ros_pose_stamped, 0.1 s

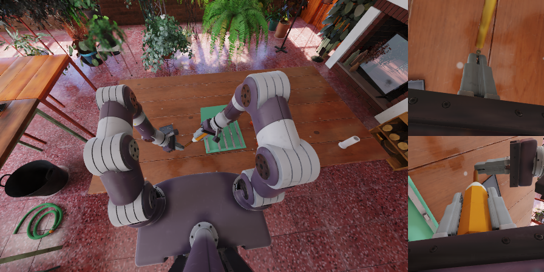R 372 -24 952, 1 64 -77, 0 77 64, 35. L 371 88 837, -1 -57 -82, -100 1 1, 2. Base. Camera 9 -8 1590, 49 -6 -87, -12 -99 0
right_pose: {position: {x: 0.3724, y: -0.0240, z: 0.9518}, orientation: {x: 0.001, y: 0.940, z: 0.342, w: 0.006}}
right_gripper: {position: 0.0349}
left_pose: {position: {x: 0.3712, y: 0.0880, z: 0.8373}, orientation: {x: 0.674, y: -0.676, z: 0.207, w: 0.215}}
left_gripper: {position: 0.0016}
base: {forward: 0.0000, left: 0.0000, turn_left: 0.000}

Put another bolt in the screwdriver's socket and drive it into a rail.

right_pose: {position: {x: 0.3708, y: -0.0205, z: 0.9470}, orientation: {x: 0.001, y: 0.939, z: 0.343, w: 0.005}}
right_gripper: {position: 0.0252}
left_pose: {position: {x: 0.3711, y: 0.0883, z: 0.8385}, orientation: {x: 0.674, y: -0.676, z: 0.207, w: 0.215}}
left_gripper: {position: 0.0000}
base: {forward: 0.0000, left: 0.0001, turn_left: 0.000}
